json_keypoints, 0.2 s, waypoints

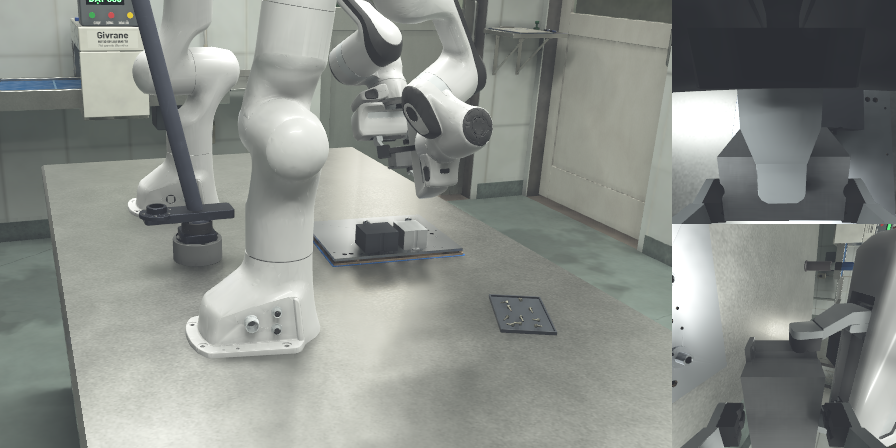R 459 -39 201, 0 91 -41, 0 41 91, 51. L 458 1 201, 0 -58 -81, -100 0 0, 66. Camera -304 -1487 591, 36 88 -32, 93 -37 3
{"right": {"points": [459.3, -148.2, 249.7, 459.2, -53.2, 168.3, 459.2, -24.2, 233.2]}, "left": {"points": [458.5, 71.1, 298.2, 415.6, 1.0, 200.9, 501.2, 0.9, 200.9]}}

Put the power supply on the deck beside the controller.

{"right": {"points": [461.8, -165.7, 254.9, 461.8, -76.0, 160.9, 459.5, -35.8, 252.4]}, "left": {"points": [458.2, 71.1, 298.8, 420.5, 1.0, 201.3, 496.1, 1.0, 201.4]}}
